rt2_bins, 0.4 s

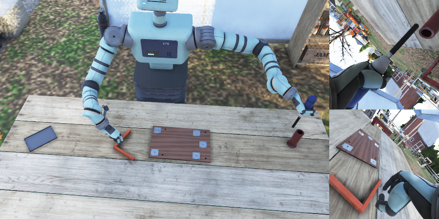R 549 -172 847, 0 0 -100, 49 87 0, 4, tips 14 27 90, 15 51 92, 5 36 62. L 439 727 1034, 12 99 -7, -99 13 10, 0, tips 30 -55 86, 17 -30 60, 5 -28 60. Base. Camera 1200 114 1905, -63 -5 -77, -8 100 0

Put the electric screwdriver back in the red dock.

0 128 128 128 128 128 128 242 128 128 128 128 128 128 128 128 128 130 140 126 128 127 128 255 128 128 128 128 128 128 128 128 128 128 128 128
